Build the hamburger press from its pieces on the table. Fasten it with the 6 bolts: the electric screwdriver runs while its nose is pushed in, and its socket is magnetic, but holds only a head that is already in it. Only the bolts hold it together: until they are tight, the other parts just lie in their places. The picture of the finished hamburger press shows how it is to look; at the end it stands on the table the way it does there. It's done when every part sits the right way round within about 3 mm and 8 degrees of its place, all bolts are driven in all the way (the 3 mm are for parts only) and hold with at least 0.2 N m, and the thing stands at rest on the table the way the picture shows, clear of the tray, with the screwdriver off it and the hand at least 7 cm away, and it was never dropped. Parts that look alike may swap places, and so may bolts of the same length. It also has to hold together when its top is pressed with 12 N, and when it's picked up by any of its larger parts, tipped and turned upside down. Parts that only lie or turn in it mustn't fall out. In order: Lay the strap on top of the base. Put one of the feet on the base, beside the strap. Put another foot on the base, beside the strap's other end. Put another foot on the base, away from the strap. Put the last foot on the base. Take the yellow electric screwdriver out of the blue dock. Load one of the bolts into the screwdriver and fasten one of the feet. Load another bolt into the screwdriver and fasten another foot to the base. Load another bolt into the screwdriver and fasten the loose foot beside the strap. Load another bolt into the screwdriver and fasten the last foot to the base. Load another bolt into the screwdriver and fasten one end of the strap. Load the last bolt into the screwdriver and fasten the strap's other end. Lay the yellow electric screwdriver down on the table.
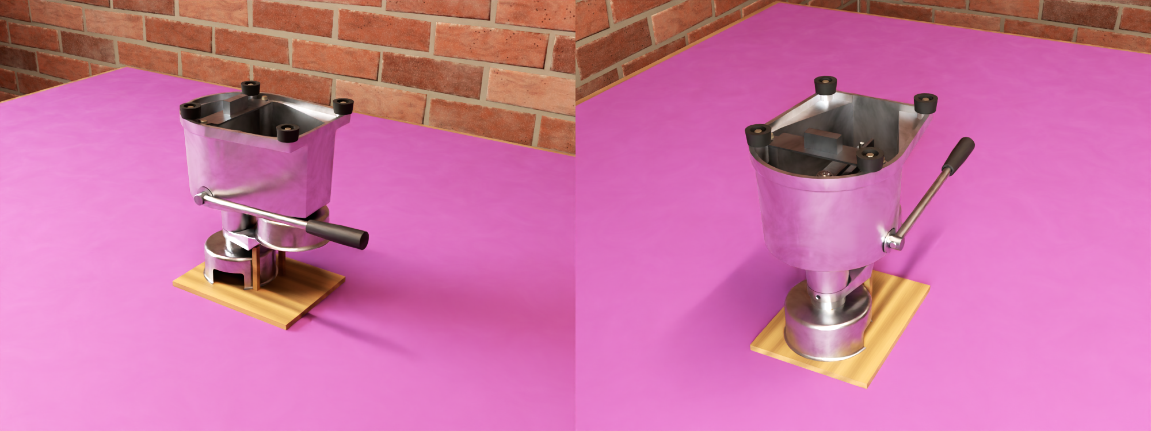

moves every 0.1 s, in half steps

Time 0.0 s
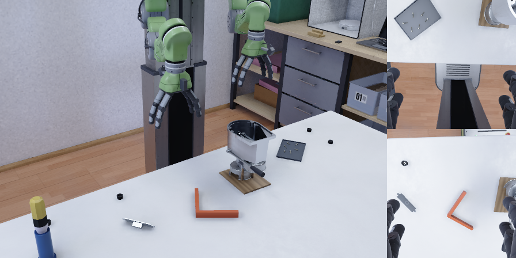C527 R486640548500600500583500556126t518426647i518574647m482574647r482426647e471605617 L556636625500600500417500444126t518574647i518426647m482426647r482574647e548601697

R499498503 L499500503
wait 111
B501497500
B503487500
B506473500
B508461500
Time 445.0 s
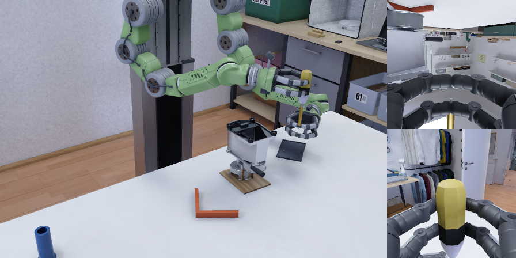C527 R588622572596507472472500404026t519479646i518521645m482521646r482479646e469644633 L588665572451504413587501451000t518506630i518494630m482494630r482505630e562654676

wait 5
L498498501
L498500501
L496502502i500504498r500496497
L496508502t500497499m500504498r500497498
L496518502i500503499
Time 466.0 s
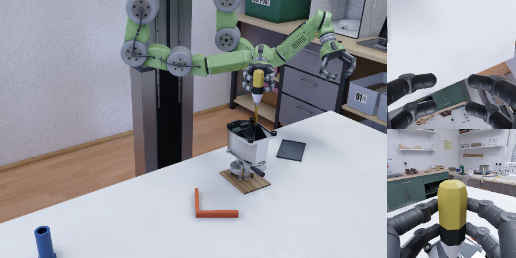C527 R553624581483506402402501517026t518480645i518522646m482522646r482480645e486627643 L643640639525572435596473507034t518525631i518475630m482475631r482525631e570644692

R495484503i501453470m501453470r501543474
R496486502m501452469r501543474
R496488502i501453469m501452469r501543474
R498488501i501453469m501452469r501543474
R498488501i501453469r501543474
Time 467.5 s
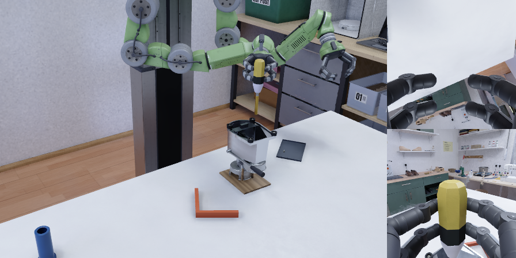C527 R553616581483506402402501517026t518480645i518522646m482522646r482480645e487624644 L643640639525572435596473507034t518525631i518475630m482475631r482525631e570644693

hold
hold
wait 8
Rr500543475
hold
hold
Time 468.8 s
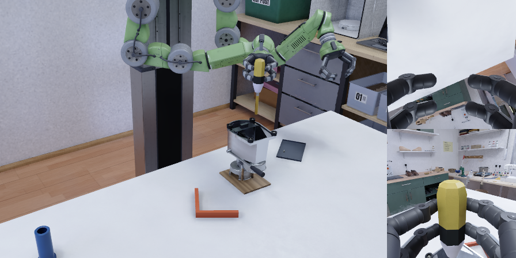C527 R553616581483506402402501517026t518480645i518521646m482521646r482479645e487624644 L643640639525572435596473507034t518525631i518475630m482475631r482525631e570644693

Rt500531484
Rr500544474
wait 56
Rt501531485
Rr499543475
hold
Rr499544474
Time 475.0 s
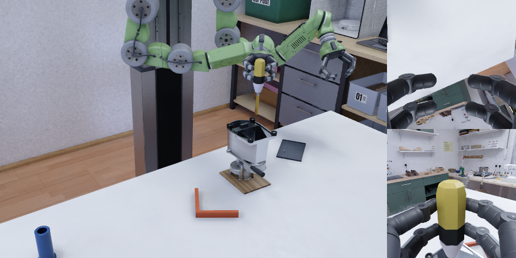C527 R553616581483506402402501517026t519479646i518521645m482521646r482478646e487624644 L643640639525572435596473507034t518525631i518475630m482475631r482525631e570644693

Rt500532484
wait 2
Ri500455470
hold
R496498500499500498500m500454471 L496500500t500495500i500503500m500504500r500496500
R496496495501504493500 L490508498504500500500t500496499i500502499m500502499r500498499
R498496490504508485500 L483518492508500503500t500496499i500503499m500504499r500496499
R498494486508512474500 L473530484513502505500t500498499i500502499
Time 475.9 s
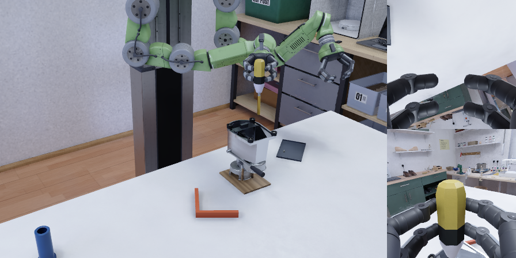C527 R553616579479509403403508521026t519479646i518521645m482520646r482478646e489624643 L641643638523574437596474506028t518521630i518478630m482478630r482522630e569645692

R497492479509516463500 L462544480520504506500m500502499r500498499
R496490473509522454500 L453558475526506508500
R496490469511526448500 L446566474528506509500t500499500i500502500m500501500r500499500
R496488467512528446500 L442570474530506508500t500499500m500501500r500499500
R495486465512530446500 L438570476530504508500
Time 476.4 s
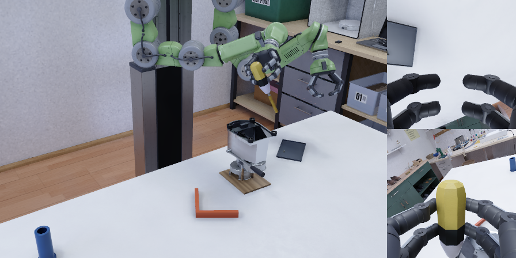C527 R552615572467531411421544544026t519479646i518521645m482521646r482478646e498619638 L628660632515589457598481496024t518519630i518480629m482480630r482520630e562647688

R493488466512532446500 L438568476528504509500t500499500i500501500m500502500r500498500
R491492467513532448500 L436568477528504509500t500499500i500501500
R491494467513532448500 L436566477528504507500t500499500i500501500
R491496467513534448500 L435566479529504506500t500501501i500500501m500499501r500501501
R491498467514534449500 L433566480529504506500
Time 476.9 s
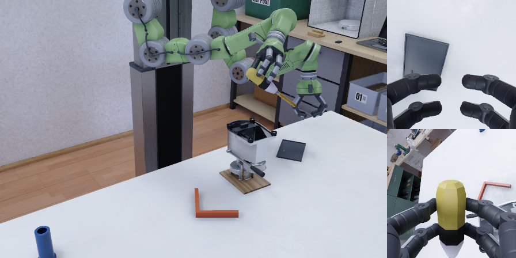C527 R551615563464557427465565568026t519479646i518521645m482521646r482478646e505611630 L612678627508598481599490489023t518519630i518481630m482481630r482519630e554650684

R489502466515534451500e498448461 L433566480528504507500
R489504467517536450500r500545473e488438464 L433566480527504505500e485510483
R488506468519536450500 L435564479527504505500
R488510470519536451500 L441560481524504504500
R488506470520538453500 L450544483520504504500
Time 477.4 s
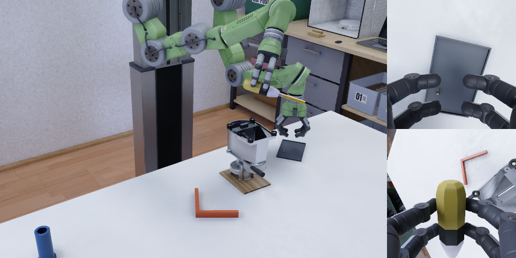C527 R549618555474582449518556581026t519479646i518521645m482521646r482478646e503598620 L596695622503600505599498484024t518520631i518480630m482480630r482520630e550651680

R488508475521538455500t500532483 L462532489512502503500
R488508475524538456500 L475518494507500501500
R487508477525538458500e478484457 L487508500503500501500
R487504477525540460500
R485502478527540459500i500455471e474496459
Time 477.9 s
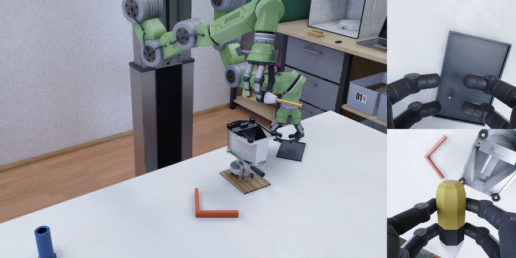C527 R547621548494597475562523575026t519479646i518521645m482521646r482478646e497592610 L591699621502600510599500483024t518520631i518480630m482480630r482520630e549652678

R484500479528540461500
R482498480529540462500e469498461
R483494482530540464500e469502461 L498498501
R482494484532540465500 Le501494497
R479490483533542467500e466504465
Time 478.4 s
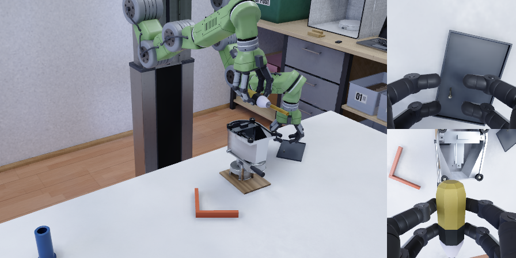C527 R544621544522598500586480547026t519479646i518521645m482520646r482478646e488591601 L591699621501600510599500483024t518520631i518480630m482480630r482520630e549652678

R477488484534542469500
R475488485535540471500e464510470
R476482487537540470500e463510473
R476486487538540472500 Le501494497
R474484488538540473500e464518479
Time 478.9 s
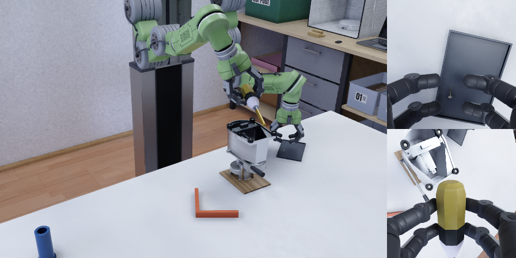C527 R540617539550585517586449501026t519479646i518521645m482520646r482478646e478593594 L591699621501600510599500483024t518520631i518480630m482480630r482520630e549652678

R474484488539540475500
R475486489539540475500m500455471e465526487
R477482489539540475500 Le503492497
R480486490542540476500e467524500
R482484489542540476500
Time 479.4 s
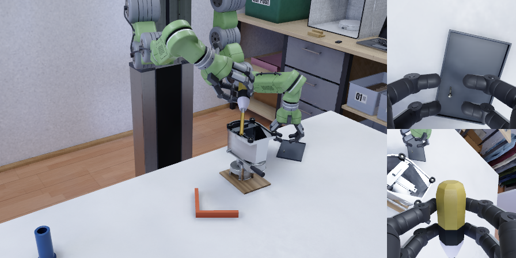C527 R534614536574563522564442450026t519479646i518521645m482520646r482478646e469598592 L591699621501600510599500483024t518520631i518480630m482480630r482520630e549652678

R482490489542538476500
R483486488541538474500
R484490490543538474500e474536516
R484488490544536475500 Le501496497
R482488491543536474500e480538524
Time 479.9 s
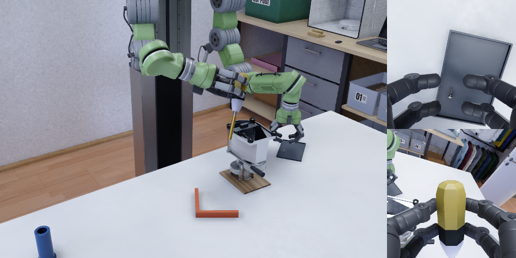C527 R531610531592537513529459414026t519479646i518521645m482520646r482478646e461606597 L591699621501599510599500483024t518520631i518480630m482480630r482520630e549652678

R482486489542536472500r500545472
R480490490542534472500e484550532
R480484490540534473500e486550533 Le501492497
R479490492537530474500
R481488493529524478500e491530533
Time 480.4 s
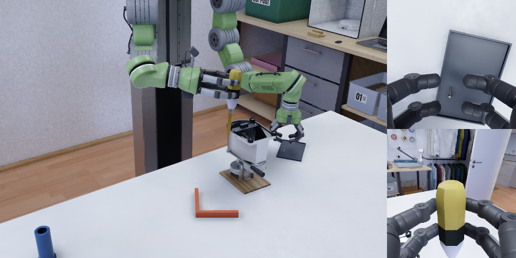C527 R525607527599512493494491401026t519479646i518521645m482520646r482478646e457617606 L591699621501599510599500483024t518520631i518480630m482480630r482520630e549651678

R486494498523518483500
R491492500515512489500
R496494500
hold
R499498503
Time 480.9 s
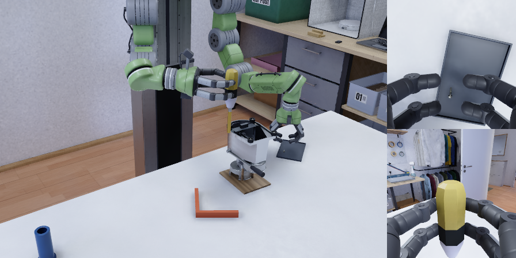C527 R524606526599507487486500401026t519479646i518521645m482520646r482478646e456620610 L591699621501600510599500483024t518520631i518480630m482480630r482520630e549652678

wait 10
Rt499533483
hold
Ri501455472
hold
hold
Rm500455472
Lt500495500i500505500m500505500r500495500
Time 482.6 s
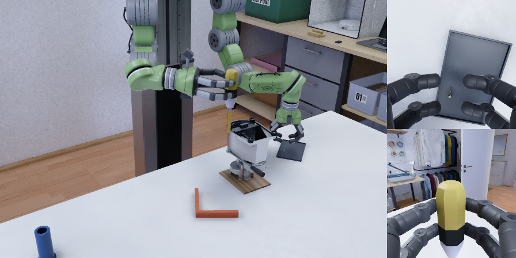C527 R524606526599507487487500401026t518479646i518521645m482521646r482479646e456620610 L591699621502600510599500483024t518520631i518480630m482480630r482520630e549652678

hold
Lt500495500m500505500r500495500
Lt500497500i500504500m500504500r500496500
Lt500500499i500503499m500503499r500497499
Lt500498498i500506497m500506497r500494497
Lt500494497i500510495m500510495r500490495
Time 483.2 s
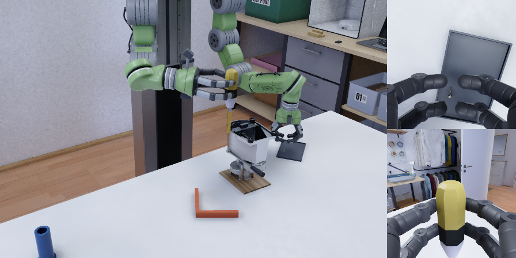C527 R524606526599507487487500401026t518479646i518521645m482521646r482479646e456620610 L591699621501600510599500483009t518513629i518489629m482489629r482511629e549652678

Lt500494497
L501504502498504501500t500501502i500497503m500497503r500503503
L501512502496510502500m500494504r500506504
L501522502492516502500
L502532504487522501500
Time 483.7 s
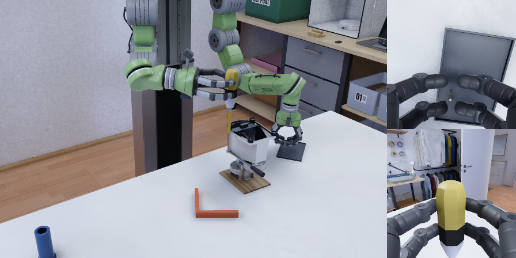C527 R524606526599507487487500401026t518479646i518521645m482521646r482479646e456620610 L591703621501600506597501475009t518513631i518488631m482488630r482512631e549654679

L503536503487522501500
L502532504492514502500
L501522502
L499514503500502500500
L499508503
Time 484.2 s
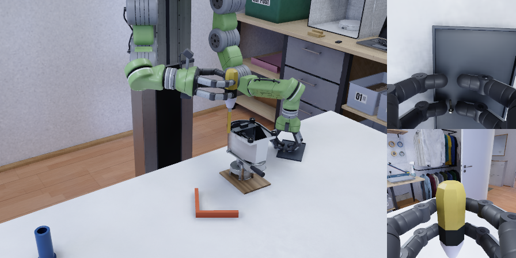C527 R524606526599507487487500401026t518479646i518521645m482521646r482479646e456620610 L592709621500600501594500466010t518513631i518488630m482488630r482512631e548656682

L499506503500500500500i500499500
Lm500499501
Lm500498501
hold
Li500498502m500498502
Lm500498502
hold
L497506503m500498502
Rt501533482
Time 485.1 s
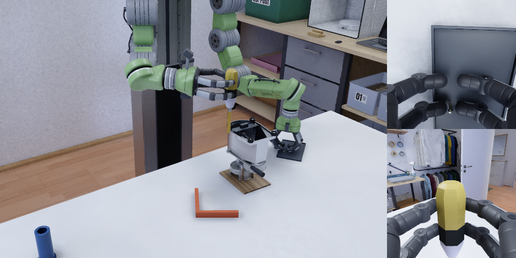C527 R523606526599507487487500401026t518479646i518521645m482521646r482479646e456620610 L592709620500600501594500466010t518513631i518487630m482488630r482512631e548656682

Ri500456472 Li500498502
Lm500497503
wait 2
Rr500545471 Lt500497500i500501502m500501502r500498500
Lt500498498i500502499m500502499r500497498
Lt500497498i500504498m500504498r500495498
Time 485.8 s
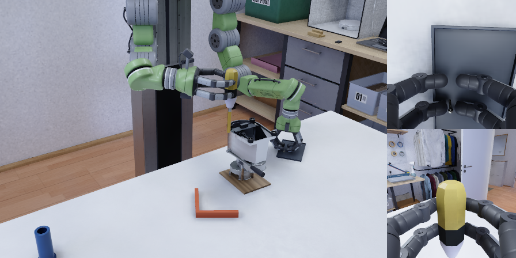C527 R523606526599507487487500401026t519479646i518521645m482521646r482478646e456620610 L592709620500600501594500466007t518512631i518488630m482489630r482511630e548656682

Lt500497498i500504498m500504498
Lr500497499
Lt500499500
Lm500500501r500499500
Lt500499501i500501501m500501501r500499500
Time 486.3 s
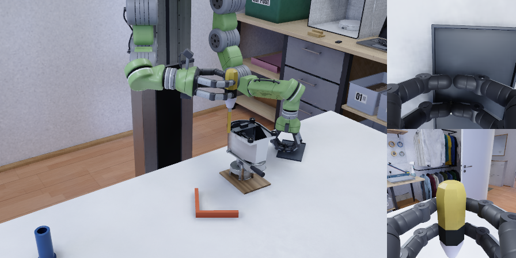C527 R523606526599507487487500401026t519479646i518521645m482521646r482478646e456620610 L592709620500600501594500466001t518509629i518492628m482492628r482507629e548656682

Lt500499500r500498500
Rt499533482 Lt500498500
hold
Li500501500m500502500r500497499
Lt500499500i500502500
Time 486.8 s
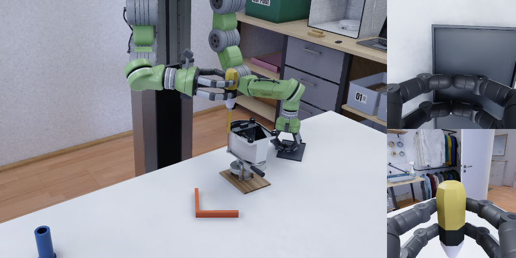C527 R523606526599507487487500401026t518479646i518521645m482521646r482479646e456620610 L592709620500600501594500466000t518507629i518493629m482493629r482507629e548656682

hold
hold
hold
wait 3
Lt500498500m500503500r500497499
hold
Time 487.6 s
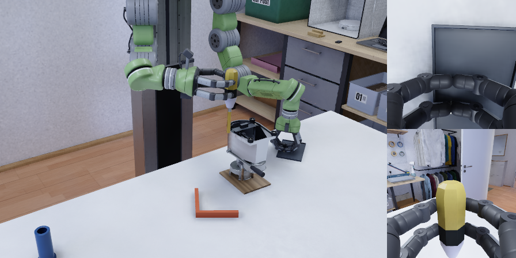C527 R523606526599507487487500401026t518479646i518521645m482521646r482479646e456620610 L592709620500600501594500466000t518507630i518494629m482493629r482507630e548656682

L498500505t500496498i500505498m500506498r500494497
L498494505t500495497i500507496m500508496r500491495
L500488504t500495496
L501480502t500494497i500508496m500509496r500489494
L501478502m500509496
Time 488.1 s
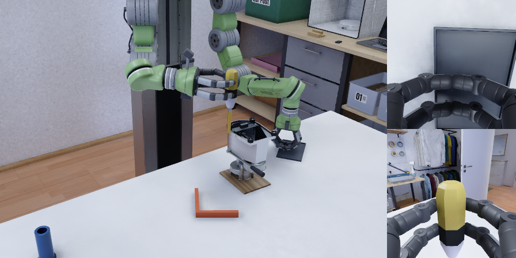C527 R524606526599507487487500401026t518479646i518521645m482521646r482479646e456620610 L592706621500600501594500466000t518506630i518494629m482494629r482506630e548656682

L498480501t500495497r500491494
Ri500456473 L499486503t500494496i500509495r500490494
hold
hold
L501500502m500509495
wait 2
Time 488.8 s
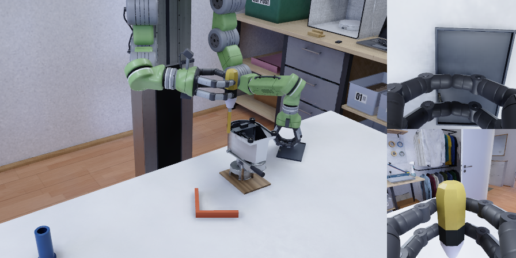C527 R524606526599507487487500401026t518479646i518521645m482521646r482479646e456620610 L592704621500600501594500466000t518505630i518494629m482495629r482506630e548655682

hold
L499494503t500498498i500505497m500505497r500494496
L499490503t500506500i500495500m500495500r500504499
L498484501t500513501i500487501m500487501r500513500
L500480500t500513502i500486502m500486502r500514501
L501482502t500509501r500511501
